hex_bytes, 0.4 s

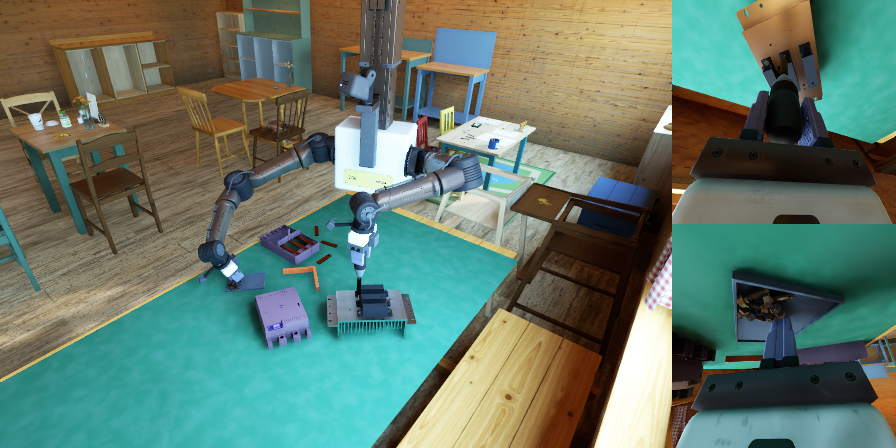R -376 995 1217, 38 89 27, -60 1 80, 0. L 80 732 995, -2 100 0, 47 0 88, 37. Base. Camera 1024, 0 53 85, 100 0 0

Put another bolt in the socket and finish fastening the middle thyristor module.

8057FA7FE7F0800808DF4800800800800800800FEA800800800
